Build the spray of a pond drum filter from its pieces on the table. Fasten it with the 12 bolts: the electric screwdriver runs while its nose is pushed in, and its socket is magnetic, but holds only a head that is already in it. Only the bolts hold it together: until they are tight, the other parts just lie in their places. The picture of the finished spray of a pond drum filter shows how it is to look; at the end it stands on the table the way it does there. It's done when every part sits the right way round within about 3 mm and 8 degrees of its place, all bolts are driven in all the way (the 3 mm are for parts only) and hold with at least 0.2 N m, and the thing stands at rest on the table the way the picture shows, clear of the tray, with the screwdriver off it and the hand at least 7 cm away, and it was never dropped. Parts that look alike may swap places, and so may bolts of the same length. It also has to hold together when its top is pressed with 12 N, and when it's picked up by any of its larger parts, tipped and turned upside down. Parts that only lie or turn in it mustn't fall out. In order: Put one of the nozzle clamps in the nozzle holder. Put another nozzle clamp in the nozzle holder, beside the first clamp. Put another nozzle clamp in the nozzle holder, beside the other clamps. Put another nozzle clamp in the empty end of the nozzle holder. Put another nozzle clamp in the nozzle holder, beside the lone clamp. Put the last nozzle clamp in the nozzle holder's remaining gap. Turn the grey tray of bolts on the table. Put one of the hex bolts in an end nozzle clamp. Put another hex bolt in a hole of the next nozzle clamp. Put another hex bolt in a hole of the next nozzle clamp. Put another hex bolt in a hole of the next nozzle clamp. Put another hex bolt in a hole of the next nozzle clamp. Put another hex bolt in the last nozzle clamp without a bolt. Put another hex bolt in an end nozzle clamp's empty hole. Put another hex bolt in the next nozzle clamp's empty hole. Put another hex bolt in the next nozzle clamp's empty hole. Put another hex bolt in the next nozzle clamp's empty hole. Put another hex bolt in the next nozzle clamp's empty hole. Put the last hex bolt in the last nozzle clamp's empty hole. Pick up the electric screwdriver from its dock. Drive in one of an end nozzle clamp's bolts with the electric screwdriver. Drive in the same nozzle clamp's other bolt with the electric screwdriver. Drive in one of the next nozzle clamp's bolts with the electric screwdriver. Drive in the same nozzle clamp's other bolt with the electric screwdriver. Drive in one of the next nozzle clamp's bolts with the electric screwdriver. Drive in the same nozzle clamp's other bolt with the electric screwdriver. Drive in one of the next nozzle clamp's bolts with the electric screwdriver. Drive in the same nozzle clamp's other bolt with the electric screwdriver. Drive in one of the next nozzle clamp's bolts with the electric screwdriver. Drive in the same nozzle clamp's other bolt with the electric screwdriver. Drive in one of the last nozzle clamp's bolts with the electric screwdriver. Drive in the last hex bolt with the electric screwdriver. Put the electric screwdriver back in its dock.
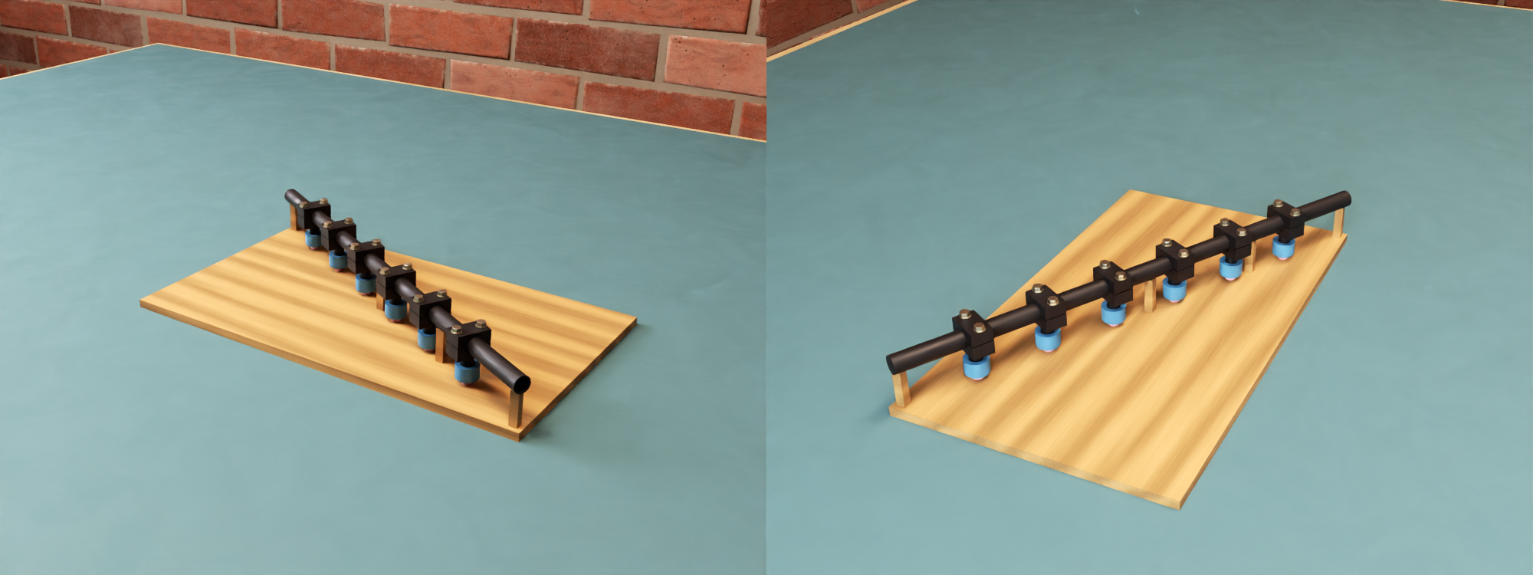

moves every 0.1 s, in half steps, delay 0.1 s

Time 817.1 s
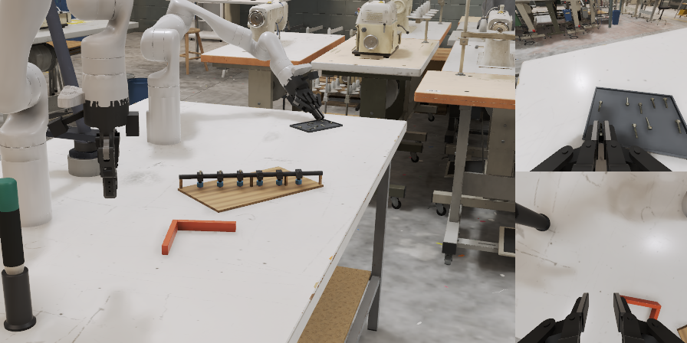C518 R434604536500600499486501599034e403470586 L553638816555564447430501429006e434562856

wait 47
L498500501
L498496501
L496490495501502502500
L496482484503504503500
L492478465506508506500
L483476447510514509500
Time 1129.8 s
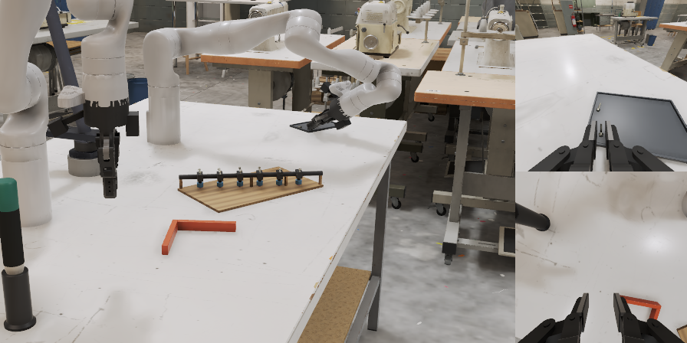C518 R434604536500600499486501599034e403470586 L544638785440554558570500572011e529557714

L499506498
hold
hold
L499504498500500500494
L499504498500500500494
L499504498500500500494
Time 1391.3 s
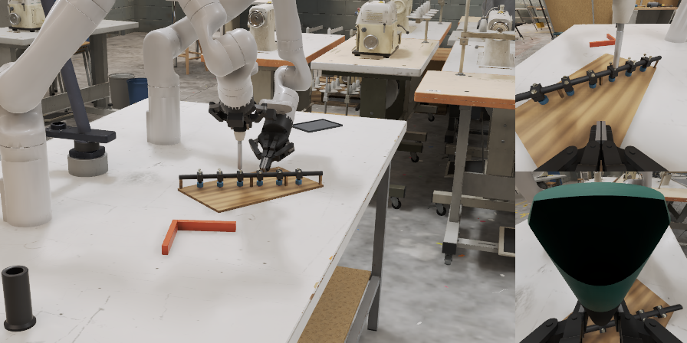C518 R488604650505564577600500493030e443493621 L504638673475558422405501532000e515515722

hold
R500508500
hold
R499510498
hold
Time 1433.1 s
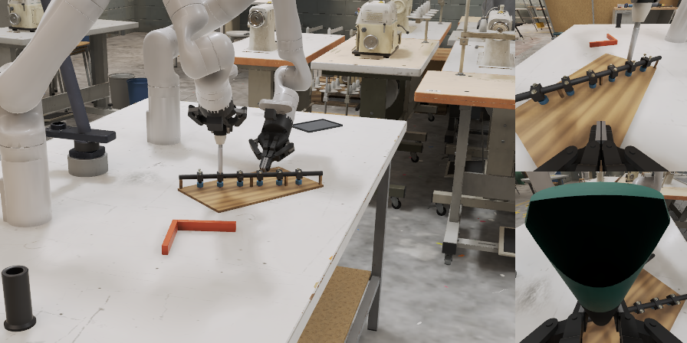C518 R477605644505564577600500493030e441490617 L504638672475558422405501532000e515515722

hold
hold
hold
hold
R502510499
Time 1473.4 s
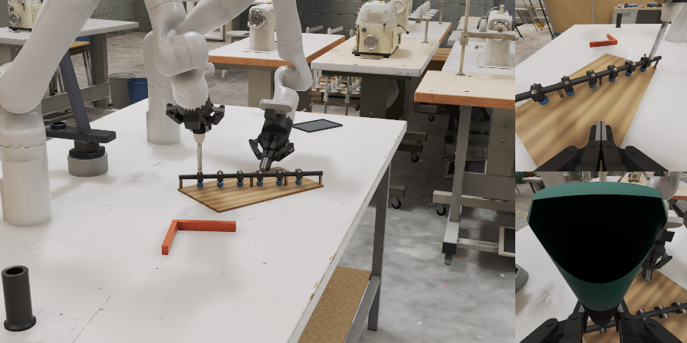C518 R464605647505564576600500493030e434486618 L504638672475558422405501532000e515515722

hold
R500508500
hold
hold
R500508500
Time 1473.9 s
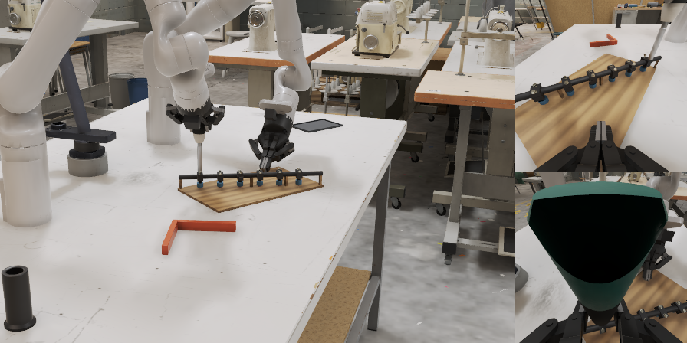C518 R464605647505564576600500493030e434486618 L504638672475558422405501532000e515515722

hold
hold
hold
hold
hold
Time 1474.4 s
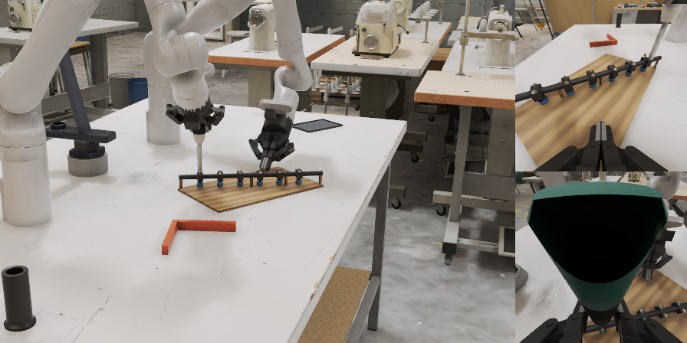C518 R464605647505564576600500493030e434486618 L504638672475558422405501532000e515515722

hold
hold
hold
hold
hold
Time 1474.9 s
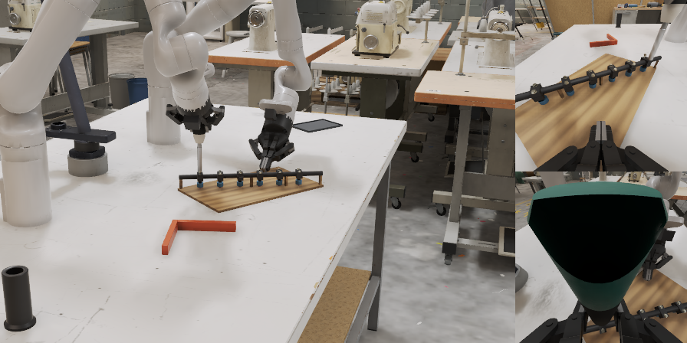C518 R464605647505564576600500493030e434486618 L504638672475558422405501532000e515515722

hold
hold
hold
R502508499
R500508500
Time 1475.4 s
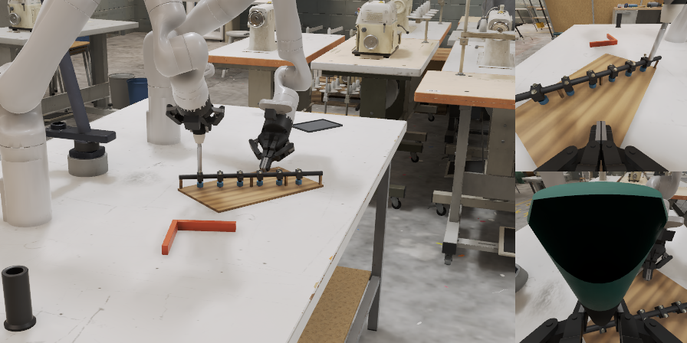C518 R464605647505564576600500493030e434486618 L504638672475558422405501532000e515515722

hold
hold
hold
hold
hold
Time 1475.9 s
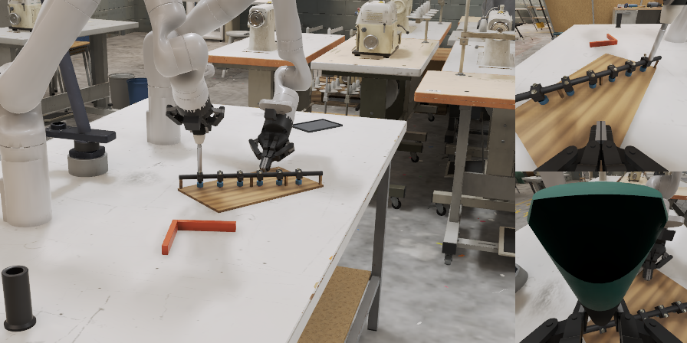C518 R464605647505564576600500493030e435486618 L504638672475558422405501532000e515515722

hold
hold
hold
hold
hold
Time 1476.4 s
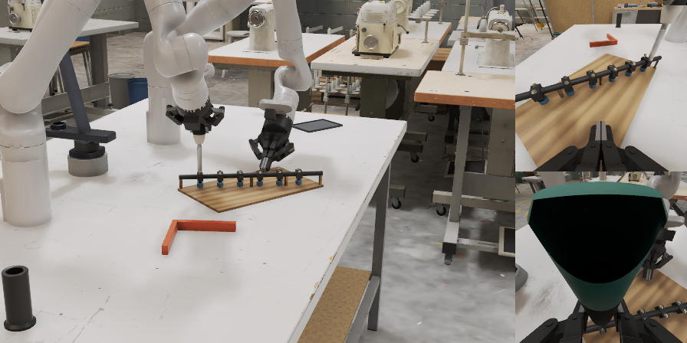C518 R464605647505565576600500493030e435486618 L504638672475558422405501532000e515515722

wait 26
R500504500
R499500498
R499494498
R499488498
R501482497
R502474495
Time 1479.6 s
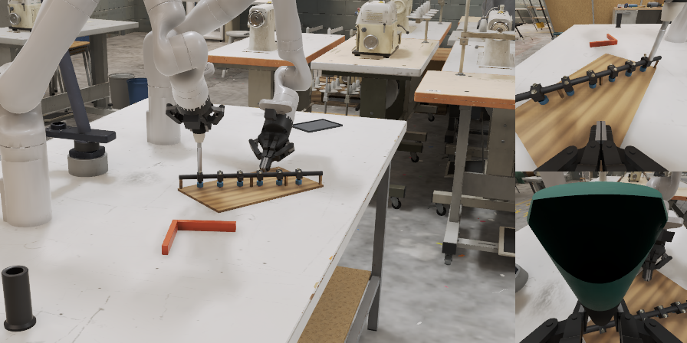C518 R464604647505564576600500493030e434486618 L504638672475558422405501532000e515515722

R502478489e483490500
R503488484
R502492482
R502496482
R502498489
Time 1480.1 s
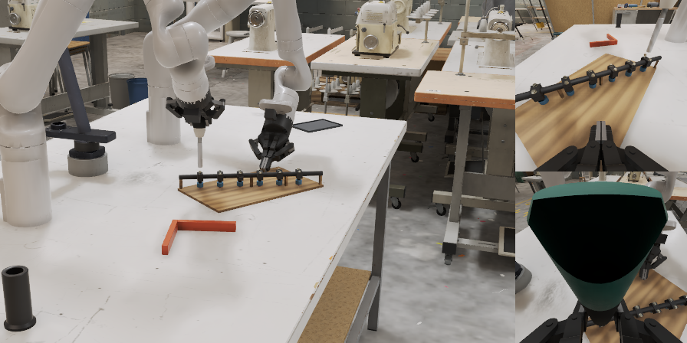C518 R465600644505565576600500493030e431484617 L504638672475558422405501532000e515515722

hold
hold
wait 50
R500500500
R499502498
R499506498
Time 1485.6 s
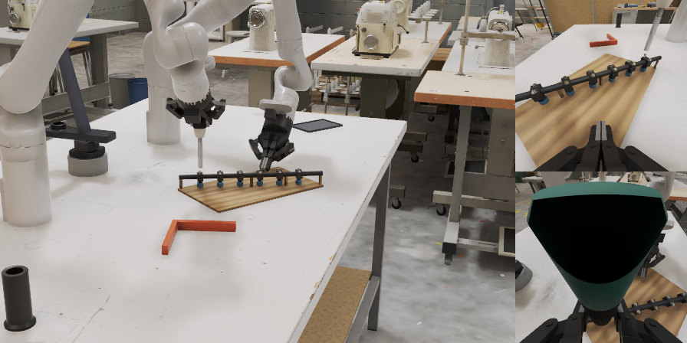C518 R465600643505565576600500493030e431484616 L504638672475558422405501532000e515515722

R500508500
R500508500
R500506500
hold
R500502500
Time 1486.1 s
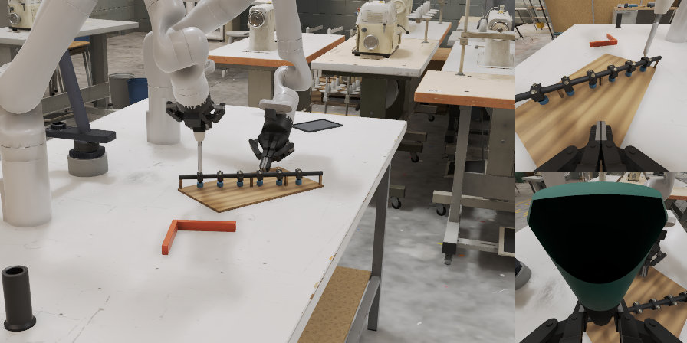C518 R465602643505565576600500493030e433485616 L504638672475558422405501532000e515515722

hold
R502502499
R502504499
hold
R500504500
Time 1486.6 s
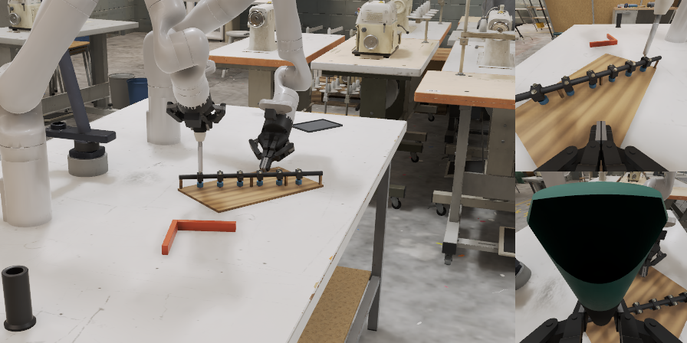C518 R465603643505565576600500493030e434485616 L504638672475558422405501532000e515515722

hold
hold
hold
R500504500
hold
hold
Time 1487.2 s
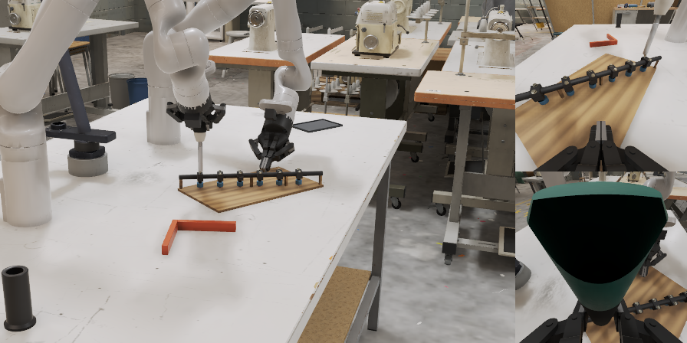C518 R465603643505565576600500493030e434486616 L504638672475558422405501532000e515515722

hold
hold
hold
hold
hold
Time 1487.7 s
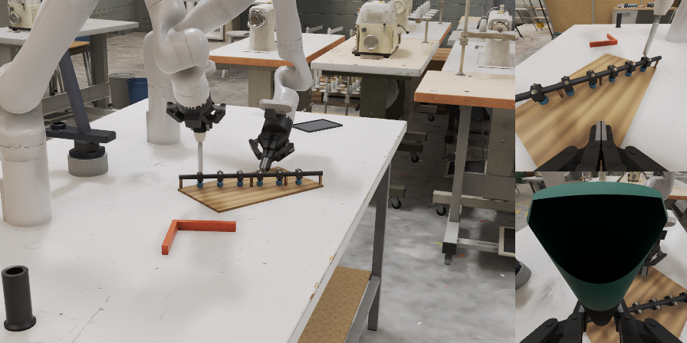C518 R465603643505565576600500493030e434486616 L504638672475558422405501532000e515515722

hold
hold
hold
hold
hold
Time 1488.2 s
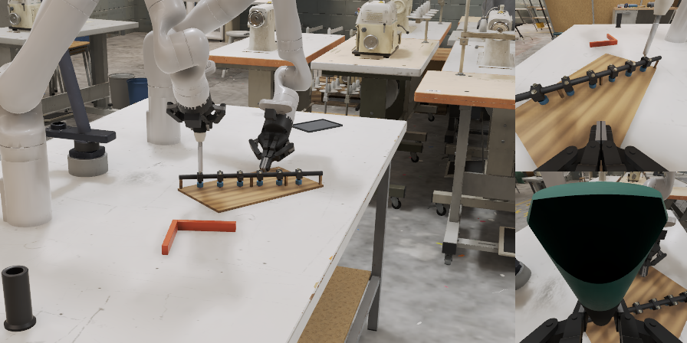C518 R465603643505565576600500493030e434486616 L504638672475558422405501532000e515515722

hold
hold
hold
hold
hold
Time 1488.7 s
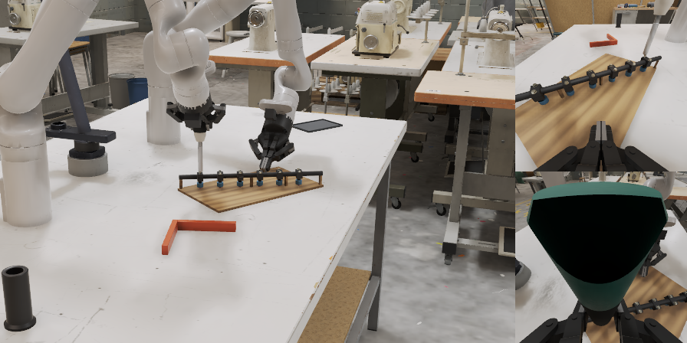C518 R465603643505565576600500493030e434486616 L504638672475558422405501532000e515515722

hold
hold
hold
hold
hold
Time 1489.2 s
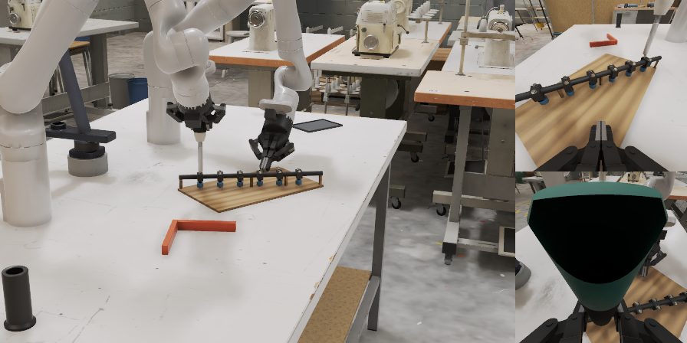C518 R465603643505565576600500493030e434486616 L504638672475558422405501532000e515515722

hold
hold
hold
hold
R498506501
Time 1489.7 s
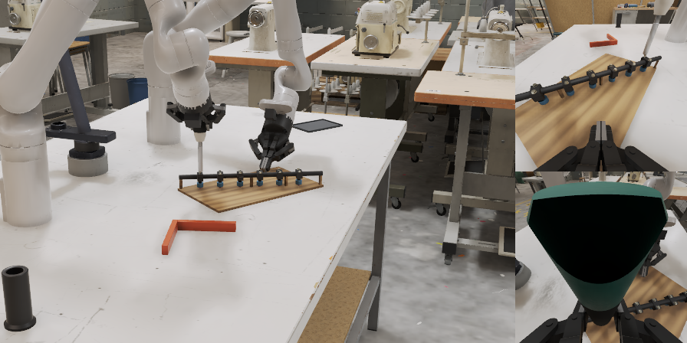C518 R465603643505565576600500493030e434486616 L504638672475558422405501532000e515515722

hold
R498506501
R498506501
R498508501
R498510501
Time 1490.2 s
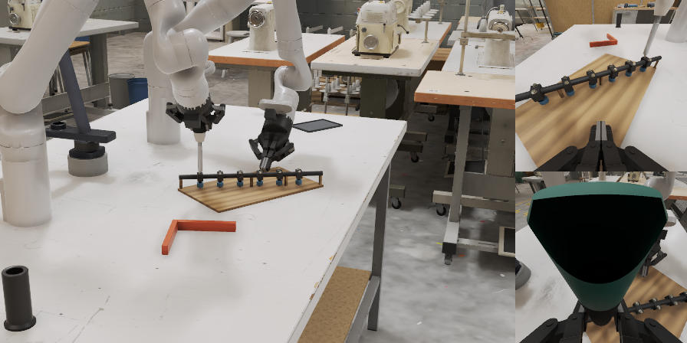C518 R465603643505565576600500493030e434486616 L504638672475558422405501532000e515515722

R500510500
hold
R499508498
hold
hold
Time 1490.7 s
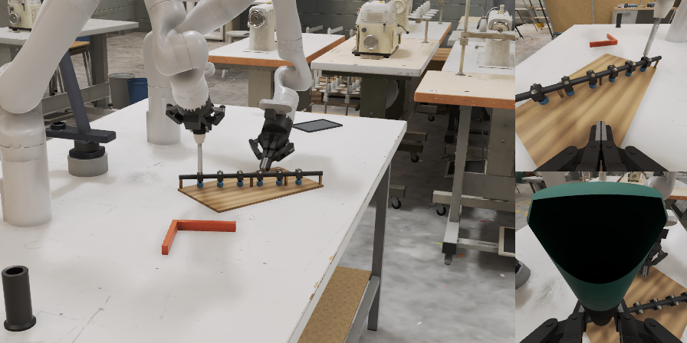C518 R465604643505565576600500493030e435486616 L504638672475558422405501532000e515515722

R502508499
hold
hold
hold
hold
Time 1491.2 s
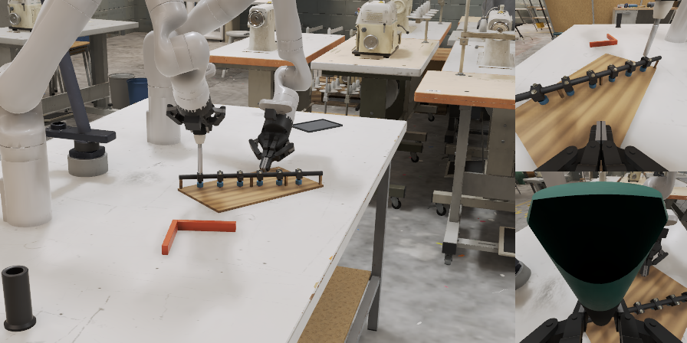C518 R465604643505564576600500494030e436487616 L504638672475558422405501532000e515515722

hold
hold
hold
hold
hold
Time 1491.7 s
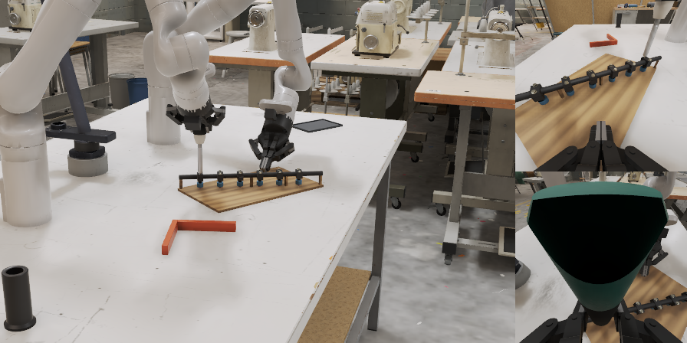C518 R465604643505565576600500493030e436487616 L504638672475558422405501532000e515515722

hold
R499506498
hold
R501508497
R499508498
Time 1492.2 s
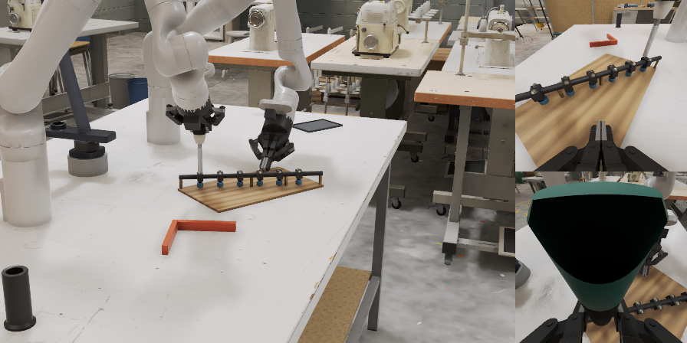C518 R465604643505564576600500493030e435486616 L504638672475558422405501532000e515515722

R499508498
hold
hold
R500506500
hold
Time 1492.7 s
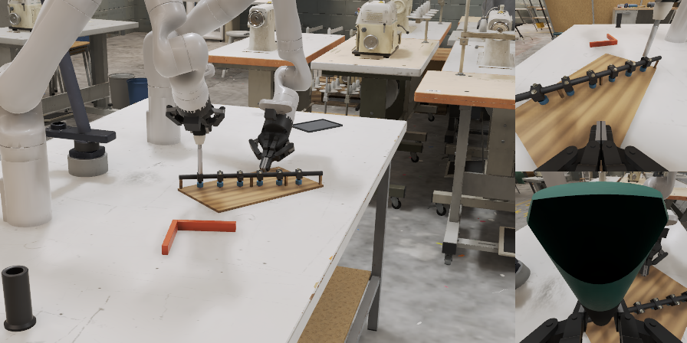C518 R465604643505564576600500493030e436487616 L504638672475558422405501532000e515515722

hold
hold
R500508500
hold
hold
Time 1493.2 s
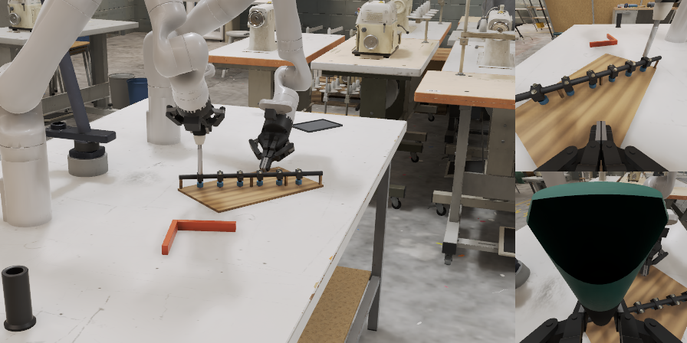C518 R465605643505564576600500493030e436487616 L504638672475558422405501532000e515515722

hold
hold
hold
hold
R500508500
